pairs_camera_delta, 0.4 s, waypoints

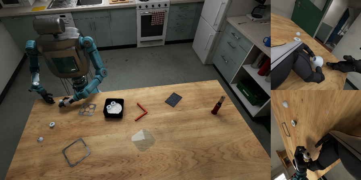R -738 79 1396, 92 5 -39, 11 91 39, 39, tips 15 10 125, 15 83 126, 7 44 74. L -660 107 1389, -88 4 48, 31 -71 63, 21, tips 16 -22 107, 17 -72 107, 6 -45 63. Base. Camera 1902, -3 -67 -75

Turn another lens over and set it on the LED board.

R: position x=+33 y=+9 z=-4 rotation rx=-0.1 ry=-0.3 rz=+0.0 grip=+1 thumb thumb_x=+0 thumb_y=+0 thumb_z=+0 index index_x=+0 index_y=+0 index_z=+0 middle middle_x=+0 middle_y=+0 middle_z=+1 | L: position x=-2 y=-10 z=-8 rotation rx=+5.3 ry=-11.3 rz=+10.0 grip=-15 thumb thumb_x=+0 thumb_y=-9 thumb_z=-3 index index_x=+1 index_y=+6 index_z=-2 middle middle_x=+0 middle_y=+0 middle_z=+0 | base forward=+0 left=+0 turn_left=+0.0
